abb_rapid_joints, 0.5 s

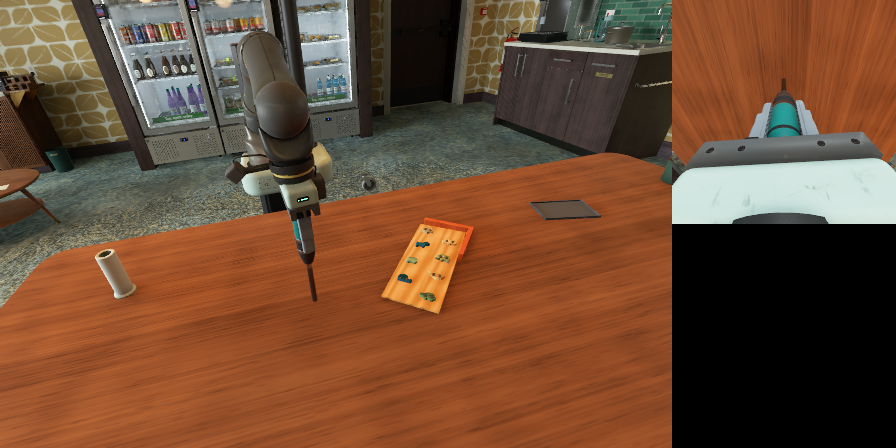R joints -4 53 -3 50 4 77 -92, 724 42 194, 0 3 -100, -100 -7 0, 33. Torso joints 472. Base. Camera 1216 11 522, -84 15 -53, 22 97 -8
MoveAbsJ [-4.3,52.9,-3.0,50.1,4.1,77.0,-92.3], vmax, fine, tool0;
g_MoveTo 32.7;
Set_torso [471.5];
Set_base [0.0,0.0,0.0];

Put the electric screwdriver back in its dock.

MoveAbsJ [-3.2,50.5,-3.6,53.7,4.5,75.8,-90.6], vmax, fine, tool0;
g_MoveTo 22.8;
Set_base [0.0,-0.4,0.0];
